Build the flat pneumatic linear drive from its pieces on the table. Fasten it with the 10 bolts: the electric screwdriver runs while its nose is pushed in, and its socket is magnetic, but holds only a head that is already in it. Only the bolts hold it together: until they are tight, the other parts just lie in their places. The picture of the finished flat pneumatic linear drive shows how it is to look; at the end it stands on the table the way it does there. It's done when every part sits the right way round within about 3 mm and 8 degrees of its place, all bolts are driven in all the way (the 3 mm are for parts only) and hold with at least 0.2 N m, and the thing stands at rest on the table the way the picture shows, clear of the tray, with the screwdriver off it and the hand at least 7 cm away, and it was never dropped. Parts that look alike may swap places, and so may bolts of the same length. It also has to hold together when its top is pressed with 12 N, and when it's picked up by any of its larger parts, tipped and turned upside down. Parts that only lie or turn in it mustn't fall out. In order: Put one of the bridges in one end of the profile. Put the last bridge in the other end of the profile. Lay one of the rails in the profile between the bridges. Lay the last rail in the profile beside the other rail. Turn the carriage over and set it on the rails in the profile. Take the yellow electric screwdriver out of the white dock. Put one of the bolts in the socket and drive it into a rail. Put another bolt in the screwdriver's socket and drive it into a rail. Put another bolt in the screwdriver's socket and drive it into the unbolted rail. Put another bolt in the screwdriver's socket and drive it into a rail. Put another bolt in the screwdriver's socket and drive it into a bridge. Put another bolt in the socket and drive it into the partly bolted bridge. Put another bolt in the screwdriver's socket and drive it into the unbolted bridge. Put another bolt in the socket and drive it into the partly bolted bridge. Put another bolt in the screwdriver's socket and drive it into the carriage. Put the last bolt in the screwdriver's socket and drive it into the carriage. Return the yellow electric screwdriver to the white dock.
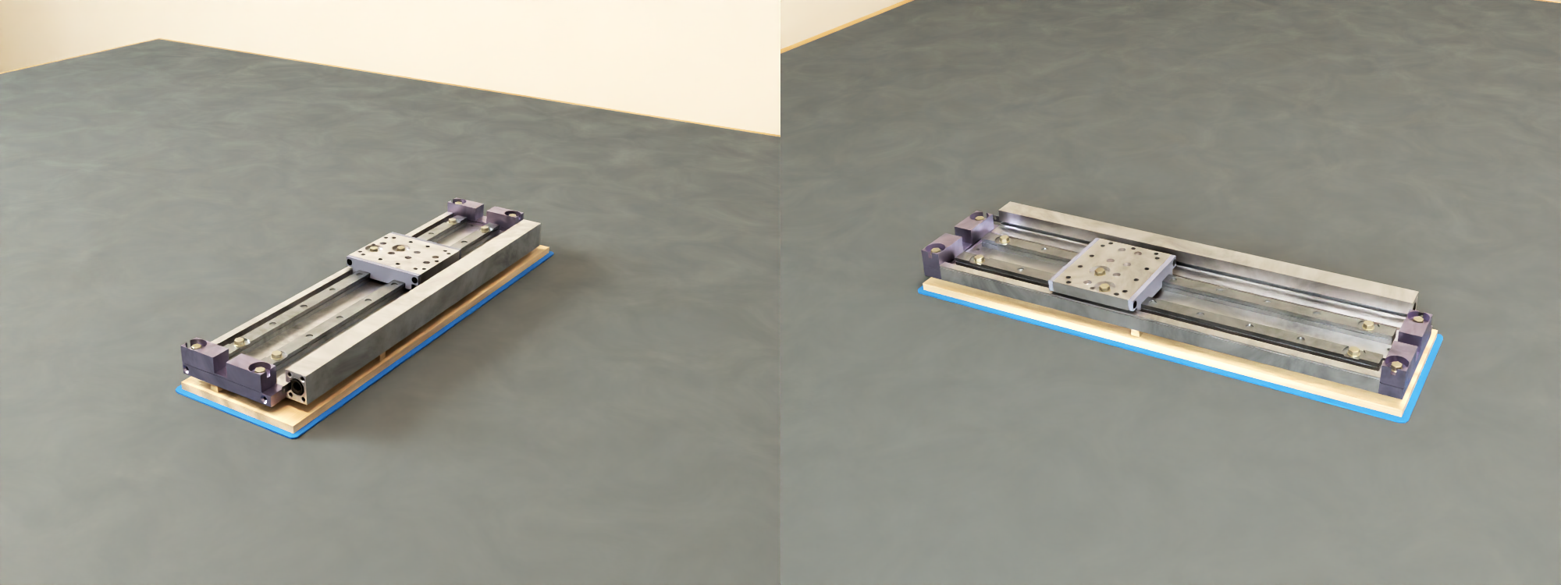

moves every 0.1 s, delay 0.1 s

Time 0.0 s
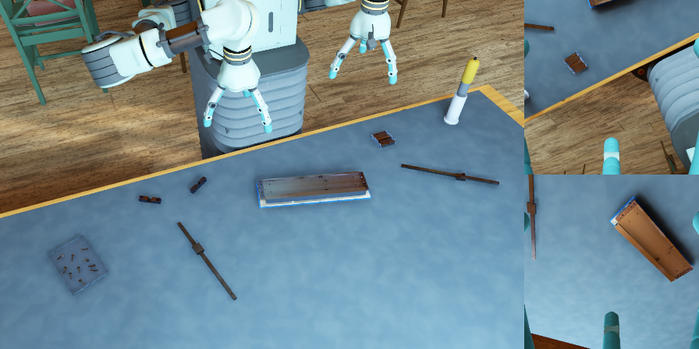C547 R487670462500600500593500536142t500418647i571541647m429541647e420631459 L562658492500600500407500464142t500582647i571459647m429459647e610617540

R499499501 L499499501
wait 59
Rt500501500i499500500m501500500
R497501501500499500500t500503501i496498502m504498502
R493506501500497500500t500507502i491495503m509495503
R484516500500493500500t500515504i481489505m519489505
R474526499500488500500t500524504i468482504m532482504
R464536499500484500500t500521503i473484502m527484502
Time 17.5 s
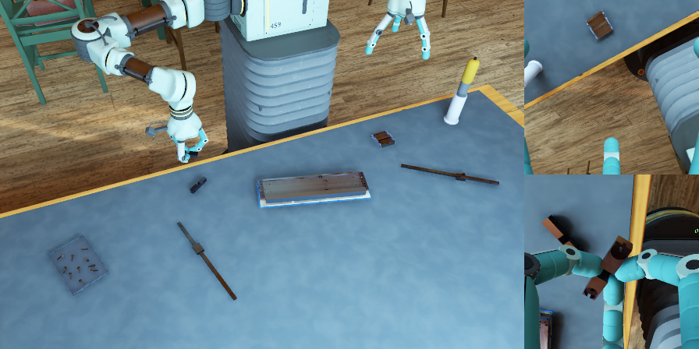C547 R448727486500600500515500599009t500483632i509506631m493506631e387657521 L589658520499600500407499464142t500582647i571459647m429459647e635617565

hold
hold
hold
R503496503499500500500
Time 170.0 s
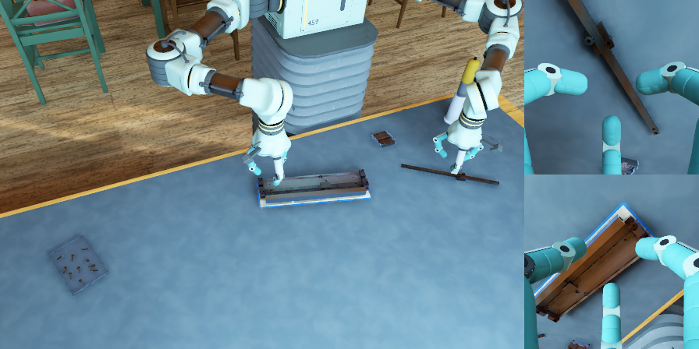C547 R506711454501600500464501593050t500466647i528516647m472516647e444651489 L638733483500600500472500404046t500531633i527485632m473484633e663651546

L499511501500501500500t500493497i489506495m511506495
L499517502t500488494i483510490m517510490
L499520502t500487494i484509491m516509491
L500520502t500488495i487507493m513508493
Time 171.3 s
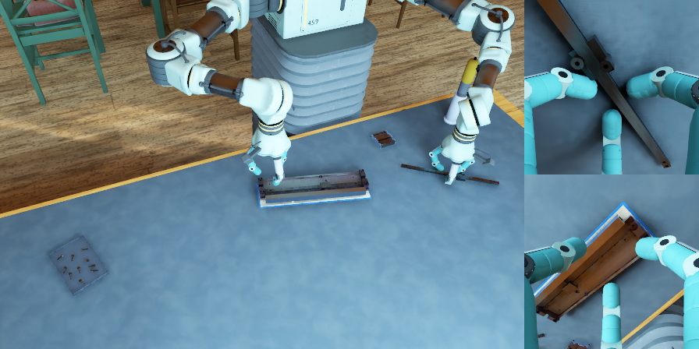C547 R506711454501600500464501593050t500466647i528516647m472516647e444651489 L638746484500600500471500404029t500523632i519489633m480489632e660659545

Lt500491495i488507492m512507492
Lt500486491i482511486m518510486
Lt500485491i483510487m517510487
Lt500487493i488509491m511509492
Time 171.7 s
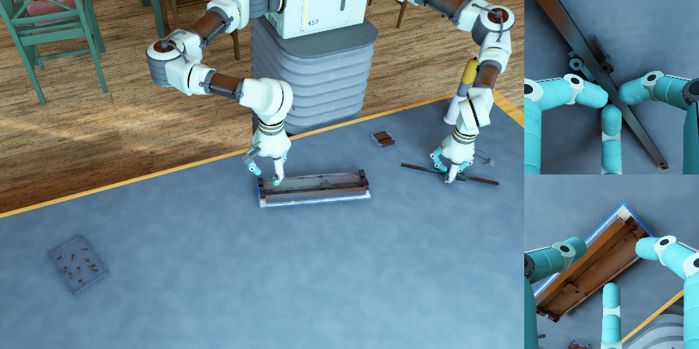C547 R506711453501600500464500593050t500466647i528516647m472516647e444651489 L638747484500600500471500404008t500515630i509494627m492493627e660659545

Lt500486492i487510490
Lm509510492
Li487510488
hold
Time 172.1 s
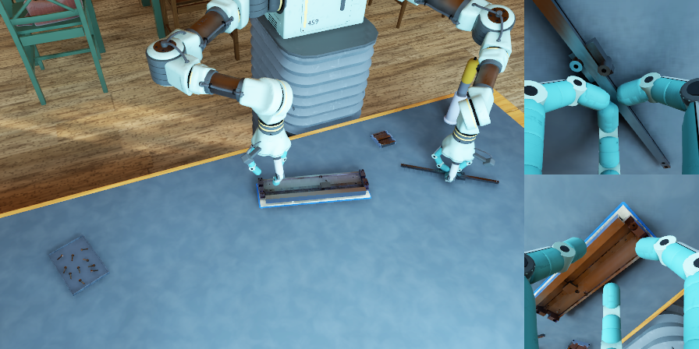C547 R506711454501600500464501593050t500466647i528516647m472516647e444651489 L638746483500600500471500404006t500513630i508494629m494493628e660659545

Li488510489m508510492
Lt500488492i489510489m507510492
hold
Li490510490m506510493
L500499501m505510493
L500497501
L500492501500500501500
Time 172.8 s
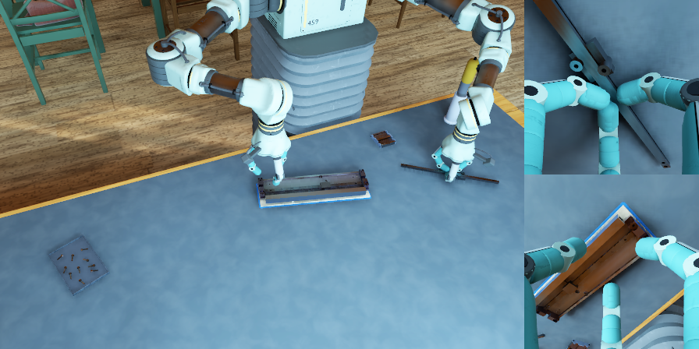C547 R506711454501600500464501593050t500466647i528516647m472516647e444651489 L638746484500600500471500404006t500514630i508494629m495493628e660659545

L500484501m505511493
L500478501t500489493
L500478501i491510490m504511493
L500484502
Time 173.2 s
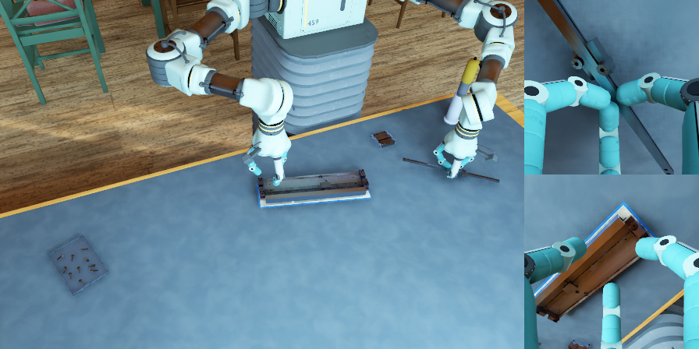C547 R506711453501600500464500593050t500466647i528516647m472516647e444651489 L638741483500600500471500404005t500513630i507494629m494494628e661657545

Lt500490494m504510494
Li492510490
Lm503510494
hold
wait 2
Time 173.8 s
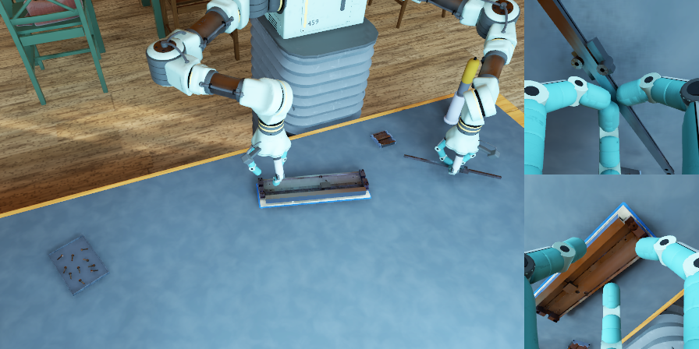C547 R506711454501600500464501593050t500466647i528516647m472516647e444651489 L638738484499600500471500404005t500513630i507494629m494494629e662654546

hold
Lm502511494
hold
Lt500490495m502511495
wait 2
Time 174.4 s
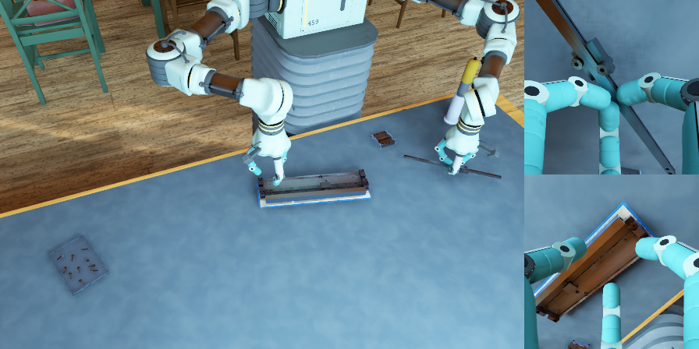C547 R506711454501600500464501593050t500466647i528516647m472516647e444651489 L638738484499600500471500404005t500514630i507494629m494494629e662654546

Li493510490
Lt500490494m501511495
hold
Li494510491
Rt500496501i504503501m496503501 Lt500491495
Rt500483504i517510504m483510504 Lm500511496
Rt500467504i530518503m469518503
Rt500462500i533519499m465520499
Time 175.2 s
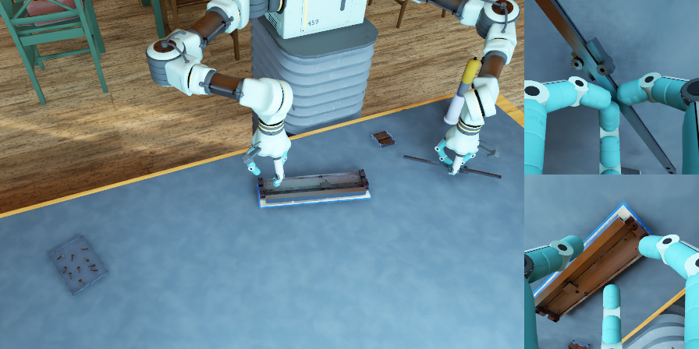C547 R506711454501600500464501593063t500460649i534520649m466520649e444651489 L638738484499600500471500404005t500514630i507494629m494494629e662654546

Rt500472496i526515495m474515495
Rt500483496m486508496
Rt500492497
Lm499511496
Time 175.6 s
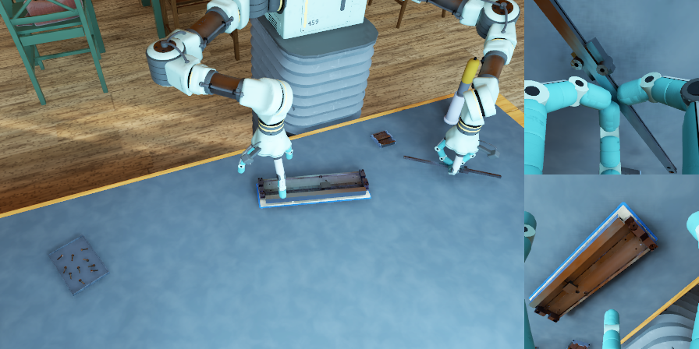C547 R506711454501600500464501593142t500420648i568540647m431540647e444651489 L638738484499600500471500404005t500514631i507494629m494494629e662654546

hold
Rt500501500i501500500
hold
hold
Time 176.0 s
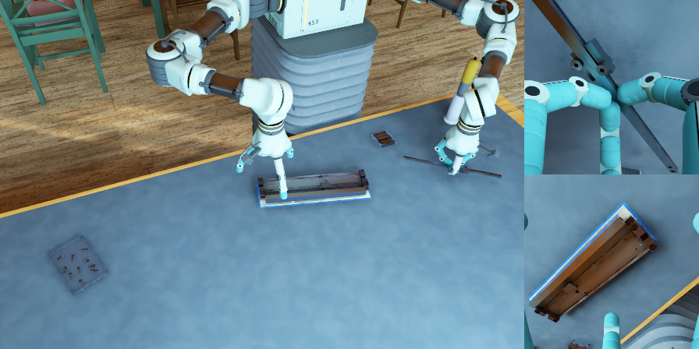C547 R506711454501600500464501593142t500418646i571541646m429542647e444651489 L638738484499600500471500404005t500514631i507494629m494494629e662654546

hold
hold
Li495511490
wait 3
Le495492494
L499498501e493484491
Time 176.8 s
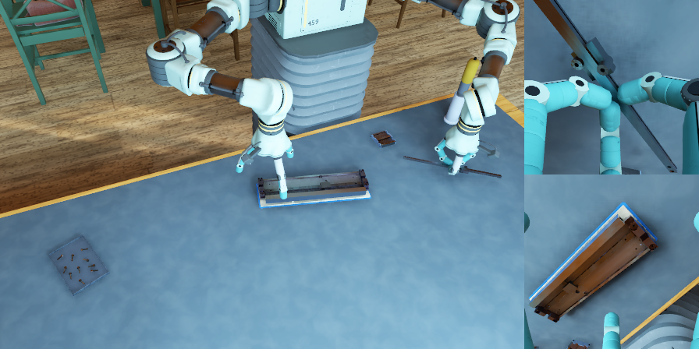C547 R506711454501600500464501593142t500418646i571541646m429542647e444651489 L638739484499600500471500404005t500514631i507495629m494495629e662654546

Le491478489
Re503504498 Le491480489
Le489479488
Re503505498 Le488480488
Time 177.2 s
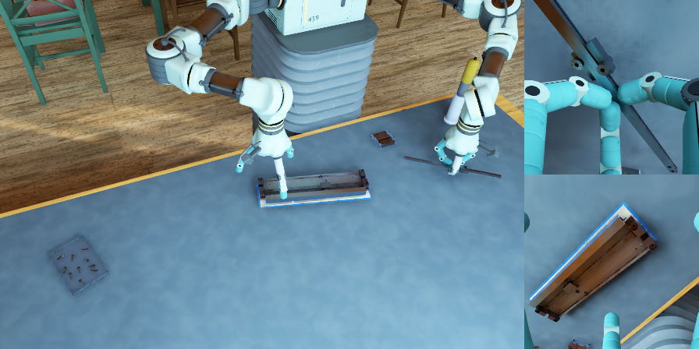C547 R506711453501600500464501593142t500418646i571541646m429542647e444649489 L638738483500600500471500404005t500514631i507495629m494495629e660647543

Le487478488
hold
Li494511490e492493494
hold
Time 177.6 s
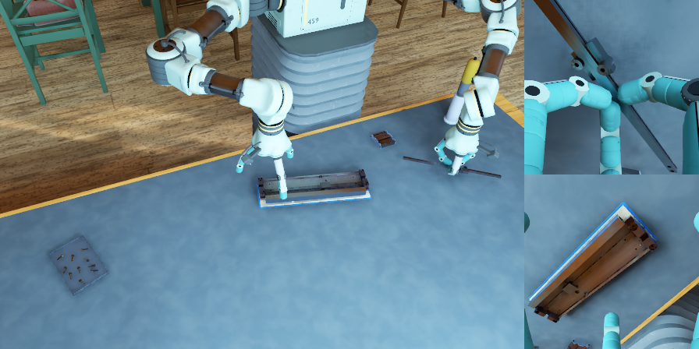C547 R506711453501600500464501593142t500418646i571541646m429541647e444650489 L638738483500600500471500404005t500514631i507495629m494495629e656640540

hold
hold
hold
hold
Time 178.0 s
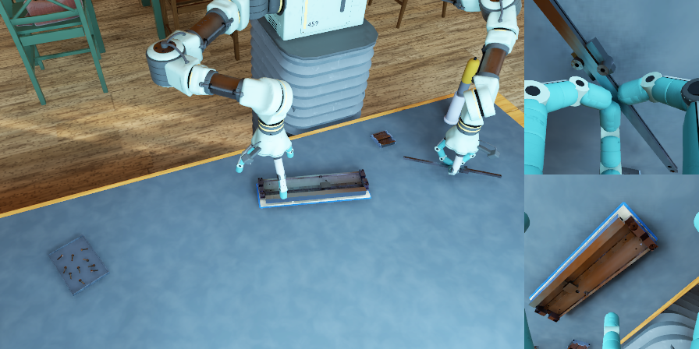C547 R506711454501600500464501593142t500418646i571541646m429541647e444652489 L638738483500600500471500404005t500514631i507495629m494495629e655639539

hold
R502499502500498500500t500502501i497498501m503498501
R507499503500495499500t500506502i492495503m508495503 L501498502
R516499505501490496500t500513503i483490505m517490505 L501496502e502505501
R528499508501484493500t500522504i471484505m529483505 L500490502
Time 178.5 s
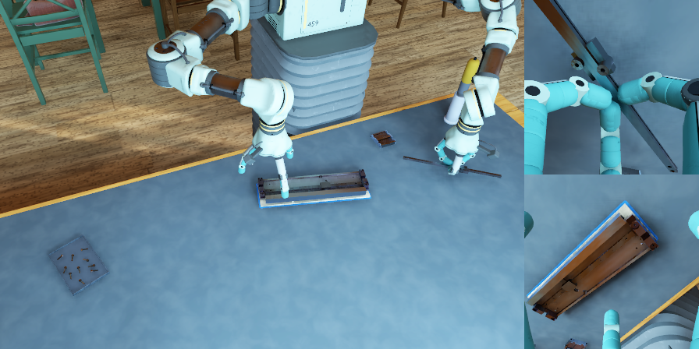C547 R507711454502600500461501592137t500422648i566538648m434538649e444652488 L638738484500600500471500404005t500514631i507495629m494495629e655639539

R539498511501477490500t500520503i473485503m526485503 L496484502499502501500e505501505
R548499513501471488500t500522500i471483498m529483498 L489478501498506503500e507500507
R553500515501468486500t500511498i486492497m513492497 L480476500496511506500
R556499516499467484500t500516495i482490491m518490491 L468476499494517510500
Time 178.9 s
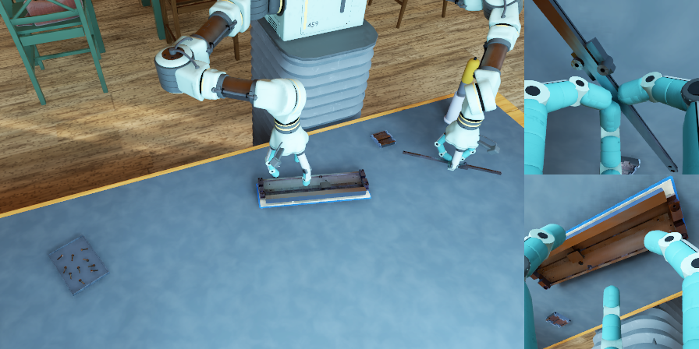C547 R522711458513599504435506576067t500450651i532518651m468519651e449654486 L635733484497600499467498406005t500514631i507495629m494495629e658639542

R557499516498467483500t500519493i487493490m513492490 L458480499492521513500
R556500514496467483500t500493497i519511498m482511498 L449484500490525514500
R556500513495467483500t500493500i518510502m482510502 L445486501488526515500
R557501513494468482500i515508503 L445488501486527515500
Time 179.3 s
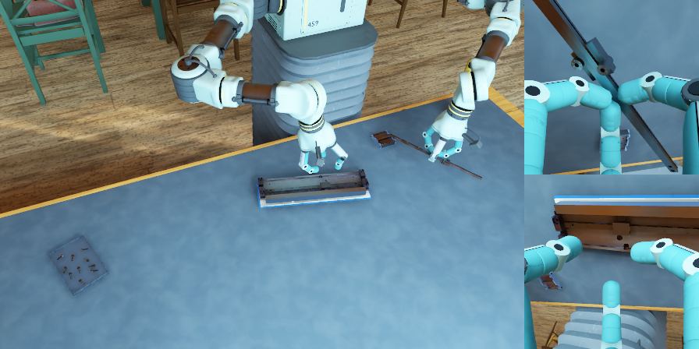C547 R543711463530595511413523543060t500457646i531518645m469518646e458658482 L619726483481598491444482419005t500514631i507495629m493495629e660638545

R558501514493469482500t500507494i498499494m502499494 L446488501485526515500
R558501514491470481500t500505496 L446488501483526514500
R555500514490472481500t500507494i491495488m509495488 L448488502483524513500
R548499513490475482500t500505494i496498494m504498494 L452489501483521512500
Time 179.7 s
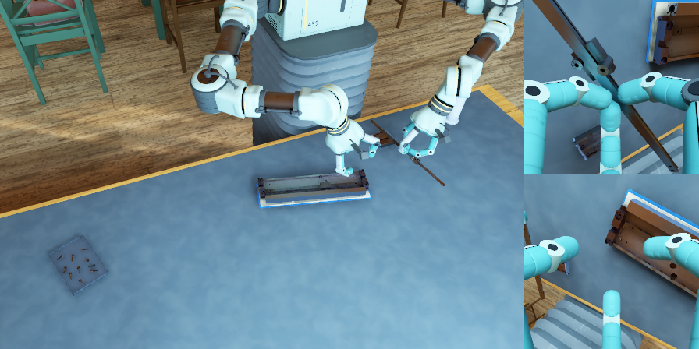C547 R565712467545587517411546504061t500460642i533519641m467519641e470664479 L599722482459590483427457447005t500514631i507495629m493495629e662643546

R539498512491480485500i497498494m503498494 L461490501485517510500
R528498509494485489500t500502497i497498497m503498497 L471493500489512507500
R517499506496491493500t500501498 L482495500493507504500
R508499504t500502497 L491497500
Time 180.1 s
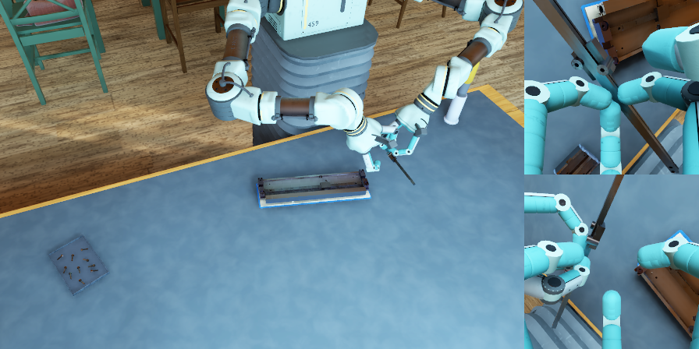C547 R579712471555581521422559478049t500466636i527516633m473516633e478669478 L585719482446581479424442471005t500514631i507495629m493495629e662649545

Rt500503497 L497498501499501501500
Rt500503499
Rt500501501i496498499m504498499
Rt500503500i493496497m507496497
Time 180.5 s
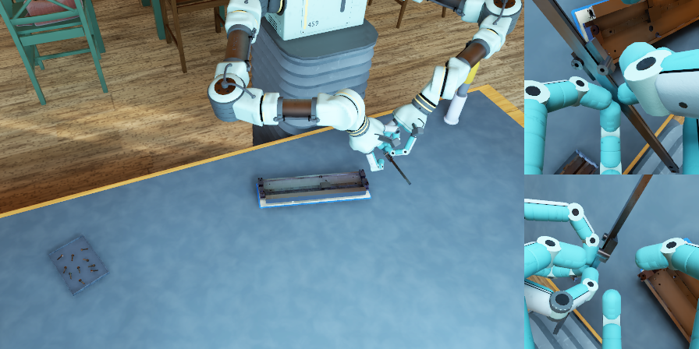C547 R580712472556580521424560475045t500469633i526515633m474515633e480670478 L583719482444580478424440473005t500514631i507495629m493495629e661650545

Rt500506497i491495495m509495495
Rt500501499i503502501m497502501
hold
hold
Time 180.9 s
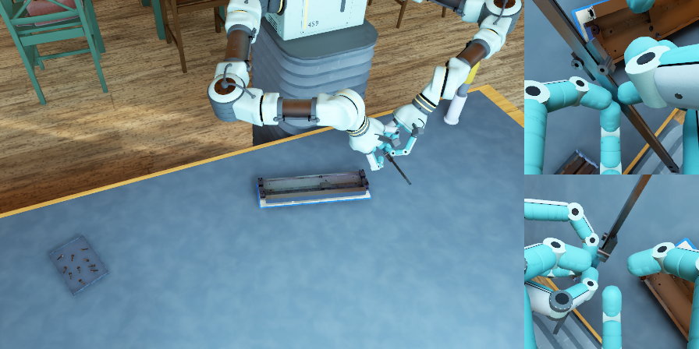C547 R580712472556580521424560476036t500472632i522513631m478513631e479670478 L584719482444580478424440473005t500514631i507495629m493495629e662650545

hold
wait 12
Lm499510496
hold
hold
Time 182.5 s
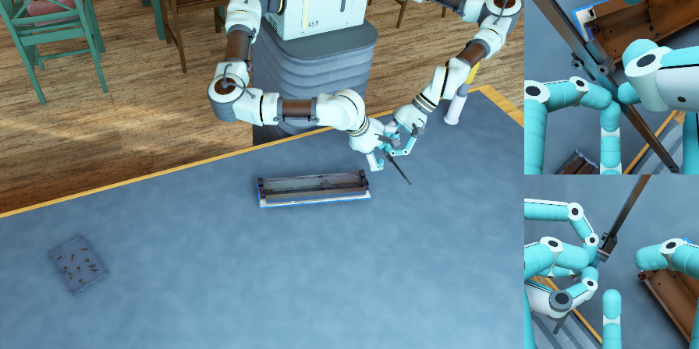C547 R580712472556580521424560476043t500471633i526515632m474515632e479670478 L584719482444580478424440473005t500514631i507495629m493495629e662650545

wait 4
R500499501 Lt501490495
R502502502500499500500
R504505503501498501500t500502500i499499500m501499500
R507510505t500504499i496498499m504498499
R509513506502498501500t500506498i493496497m507496497
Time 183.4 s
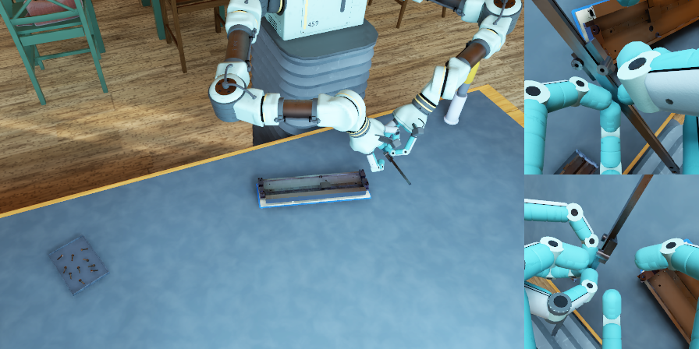C547 R581713472556580522424560475043t500471633i526515632m474515632e480670478 L584719482444580478424440473005t500514631i506495629m493495629e662650545

R509514506502497501500t500507497i491495496m509495496
R509513505t500499501i501500501m499500501
R507510504m496502503
R505508504t500496502
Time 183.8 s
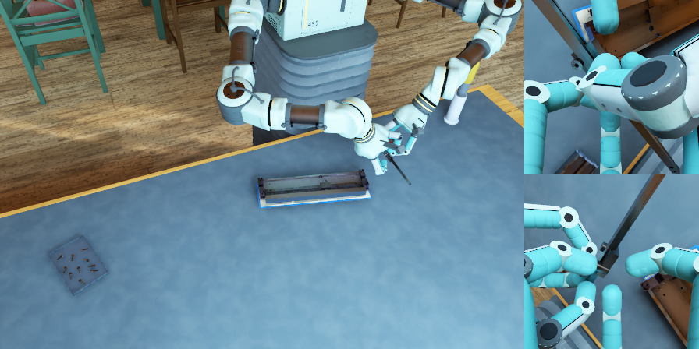C547 R584718474554580526424560474028t500477631i519511630m481511630e485673479 L584719482444580478424440473005t500514631i506495629m493495629e662650545

R503504503
R502502503
hold
hold
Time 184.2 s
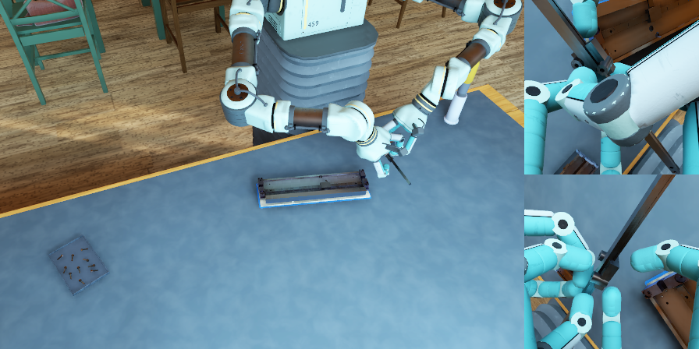C547 R586720474554580526424560474037t500473633i523513632m477513633e486674479 L584719482444580478424440473005t500514631i506495629m493495629e662650545

Rt500503500i499500500m502499500 L499498501
Rt500506500i496498500m505497500
hold
Rt500504500i496498500m505497500
Rt500503500i496498500m505497500
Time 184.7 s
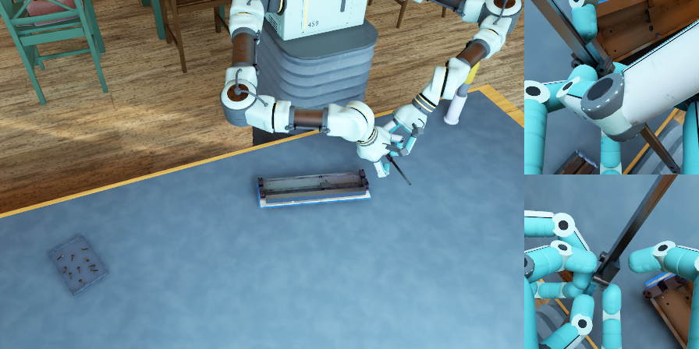C547 R586720474554580526424560474029t500478633i520512632m481511633e486674479 L583719482444580478424440473005t500514631i506495629m493495629e661650545

Rt500503500i496498500m505497500
Rt500503500i496498501m505497500
Rt500499500i496498501m505497500 Li495512490
Ri496497500m505497500
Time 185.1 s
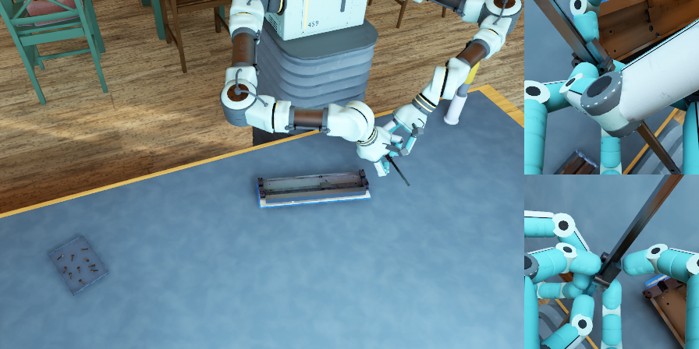C547 R586720474554580526424560474019t500481633i516509633m486508633e486674479 L583719482444580478424440473005t500514631i506495629m493495629e661650545

Ri495497500m505497500
Rt500499500i495497500m505497500
Ri495497500m503498500
Ri495497499m500500499
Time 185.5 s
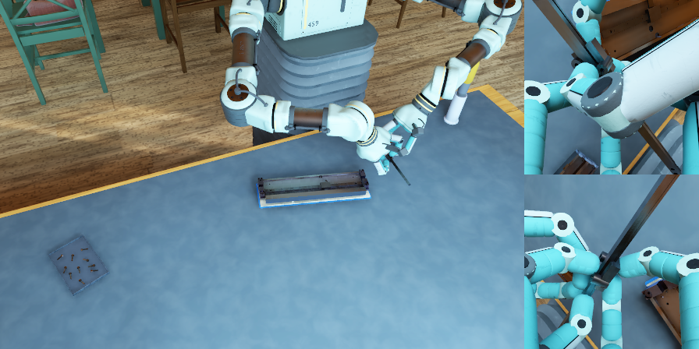C547 R586721474554580526424560474012t500480633i511506633m492505634e486674479 L584719482444580478424440473005t500514631i506495629m493495629e661650545

Ri495497499
Rt500503499i498499498m503498498
Rt500508496i493495493m510494493
Rt500513493i487492487m516491487
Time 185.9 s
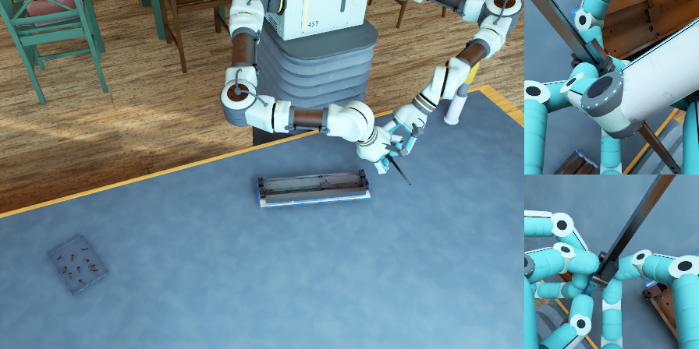C547 R586721474554580526424560474009t500480633i506504633m492505633e486674479 L584719482444580478424440473005t500514631i506495629m493495629e662650545

Rt500515491i484490485m518489484
hold
Rt500515491 Lm500511496
hold
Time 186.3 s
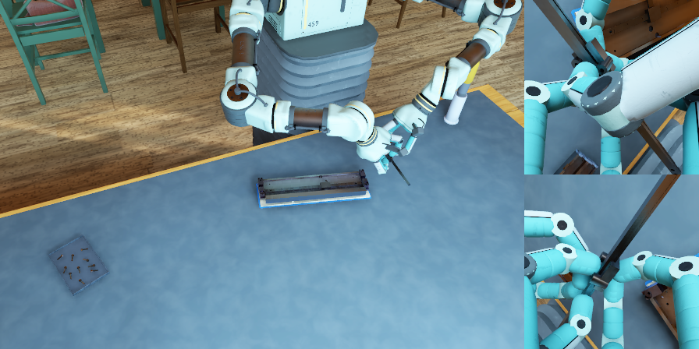C547 R586721474554580526424560474006t500481633i506505632m495505632e486674479 L584719482444580478424440473005t500514631i506495629m493495629e662650545

Lt500495497i496505495m501504498
Lt500499500i500499500m501500500
Lt500502500i501499500m499499500
Lt500503500i503499500m497499500
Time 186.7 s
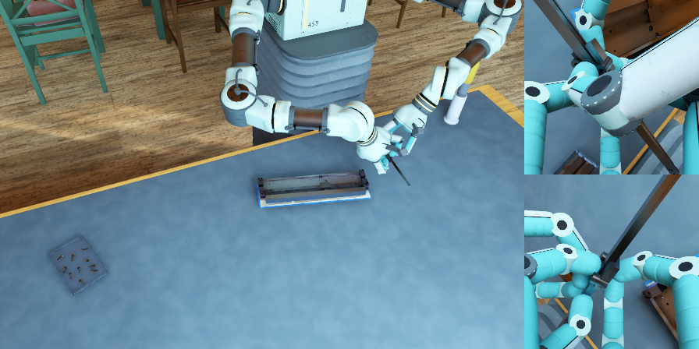C547 R586721474554580526424560474006t500481633i506505632m495505632e486674479 L583719482444580478424440473006t500515630i507494630m493494629e662650545

Lt500504500i503499500m496499500
hold
Lt500499500i502500500
Lt500499500
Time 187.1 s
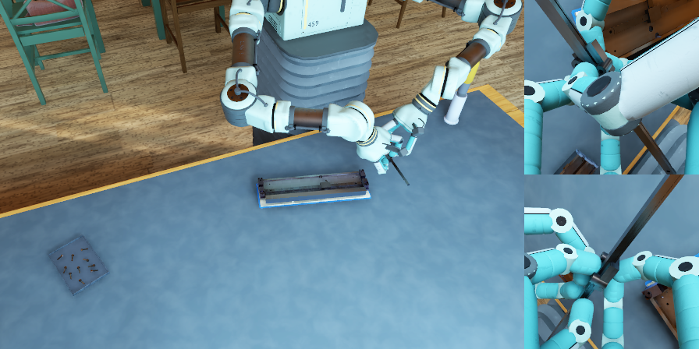C547 R586721474554580526424560474006t500481633i506505632m495505632e486674479 L584719482444580478424440473013t500518631i510492630m489492629e662650545

L500498502t500499500
L501496502
L505490504t500501500i502499500m499500500
L511483506
L514478508t500503501i506497501m495498501
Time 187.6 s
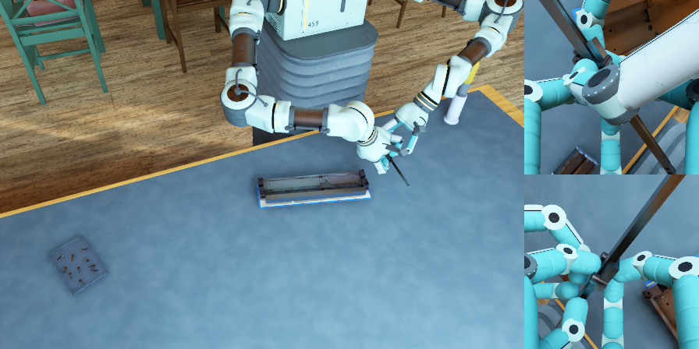C547 R586721474554580526424560474006t500481633i505505632m495505632e486674479 L585717482444580478424440473014t500518631i511492630m489492629e662650546

L514478508t500503501i506498502m494497502
L510483506t500503501i506498502m494497502
L506490503t500502501m496498502
Li502499501
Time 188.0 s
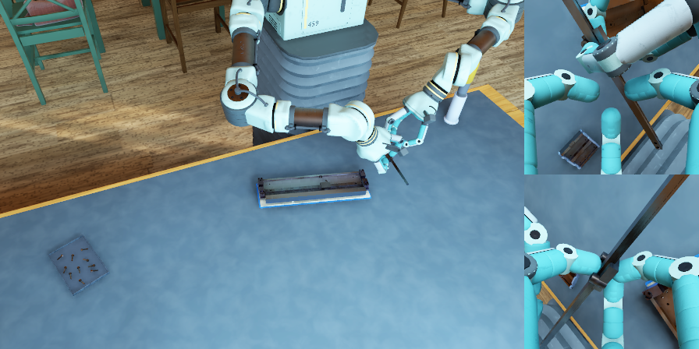C547 R586721475554580526424560474006t500481633i505505632m495505632e486674479 L590710485444580478424440473025t500521632i517490631m483490631e666646550

hold
hold
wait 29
R497499500500501501500 L501499502500500499500
R494499497501503502500 L506499504500500498500
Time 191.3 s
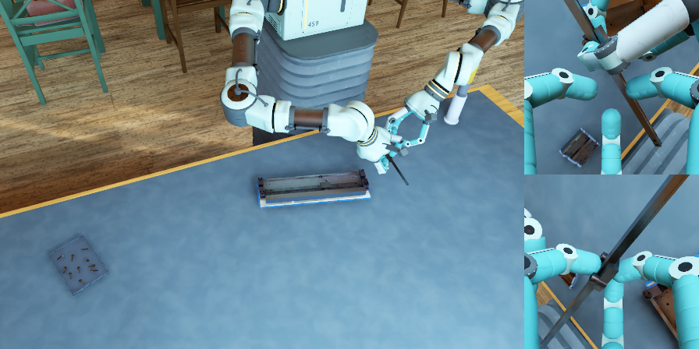C547 R586721474554580526424560474006t500481633i505505632m495505632e486674479 L590710485444580478424440473028t500522632i518489632m481489632e666645551

R486500493503507505500 L516498508502500496500
R477501487504513508500 L527498513503499493500
R469502482505518511500 L538498517504498491500
R462503478506521513500 L545499521505498489500
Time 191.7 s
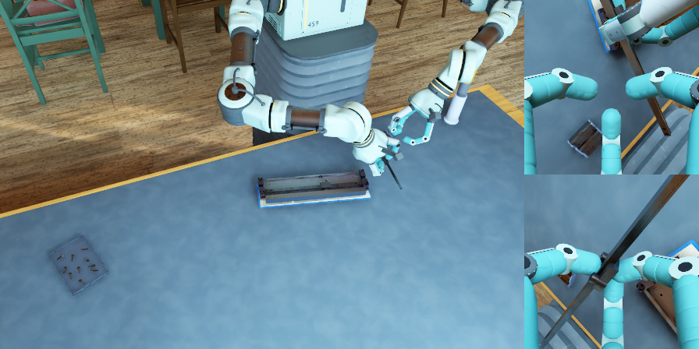C547 R582721472552582524419556482006t500481633i505505632m495505632e484673479 L595710487448583480422444472028t500522632i518489632m481489632e668643553

R459503476507523514500 L550499523506498487500e510481520
R457504475507525515500 L552500524506498486500
R458504474506526514500 L552500524506498486500
R459504475505526514500 L552500524506498487500
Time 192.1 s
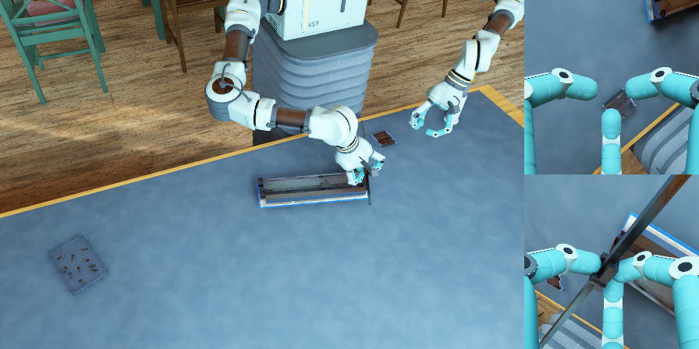C547 R567723463543589518410542511006t500481633i505505632m495505632e476670479 L613710494462591484415458466028t500522632i518489632m481489632e672637561

R459504475504526513500 L551499523506498487500
R458503475503526513500 L551499521506498486500e504485514
R457504475502526512500 L551499521506498486500
R457504475502527512500t500515490 L551498521507498486500
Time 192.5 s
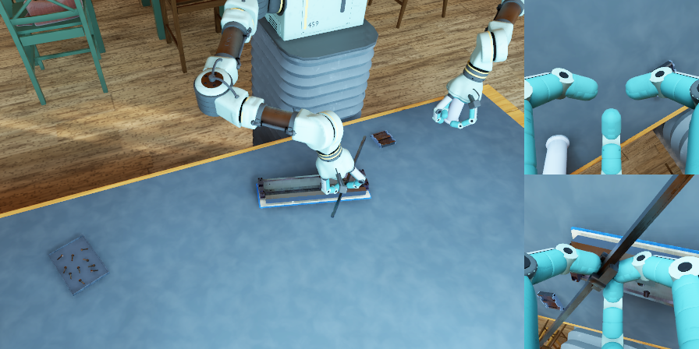C547 R552726453532594510413525543006t500481633i505505632m495505632e470666479 L633711503477597490411475462028t500522632i518489632m481489632e675632570

R458506475501527511500 L549498521506498487500
R459505475500527511500 L545498520506499488500e504499512
R459505475499527510500 L537499517504499490500
R460506476499527509500 L526499513503499493500
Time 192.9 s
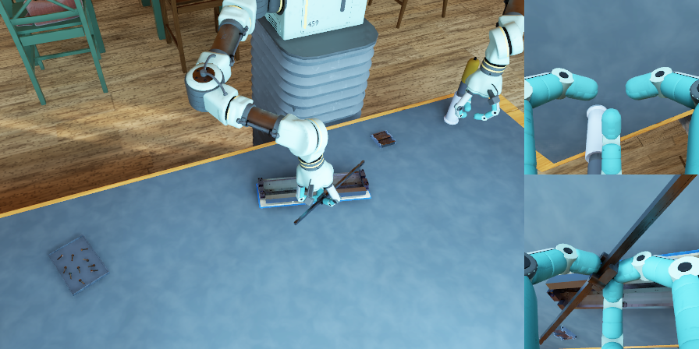C547 R536728443521598503430513570006t500481633i505505632m495505632e465664480 L652711510493600497409493459028t500522632i519489632m481489632e677628576

R465511478499524508500 L514499508
R472519483498519506500 L505499504501500498500
R480527489498513504500
R488531495499508503500
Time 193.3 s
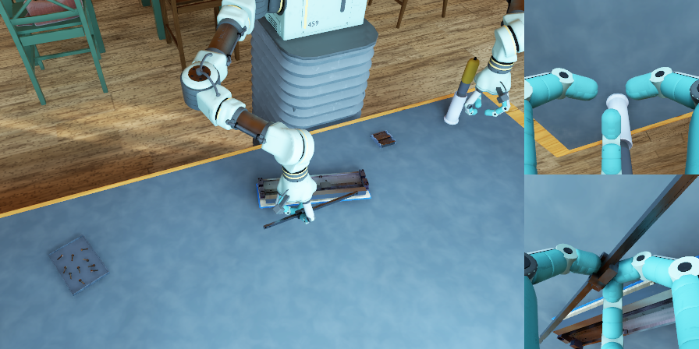C547 R523733435511599497454507588006t500481633i505505632m495504632e463664481 L659711514499600500409499458028t500522632i519489632m481489632e678629578

R494527498
R498521500 L500498501
R500512501
R501506501
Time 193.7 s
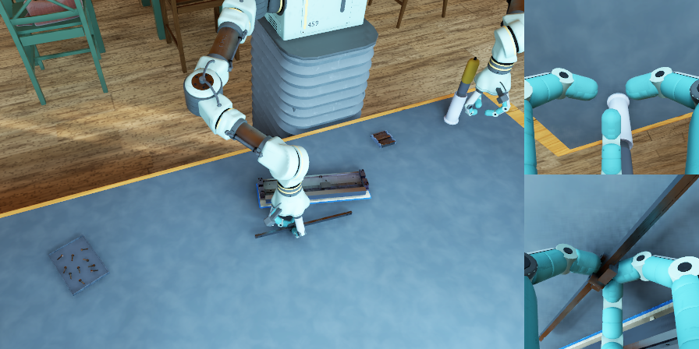C547 R520743433508600496460507591006t500481633i505505632m495504632e464669482 L659711513500600500409500458028t500522632i519489632m481489632e678629578

hold
L499499501
hold
hold
hold
